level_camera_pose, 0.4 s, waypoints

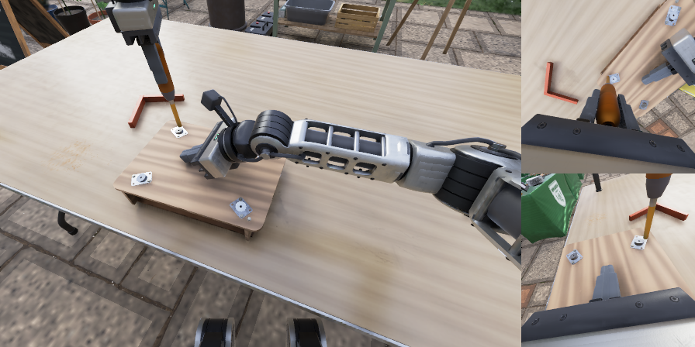R -152 362 330, -81 52 27, 31 -1 95, 0. L -194 237 438, 1 100 0, 18 0 -98, 30. Base. Head 0 52. Camera 440, 0 79 62, 100 0 0
R462590333419552527531499595000 L452559360501600500518500402030 B500500500 E500500

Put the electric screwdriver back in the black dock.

R462591333419552526531500595004 L452554360502600500518500402000 E499500
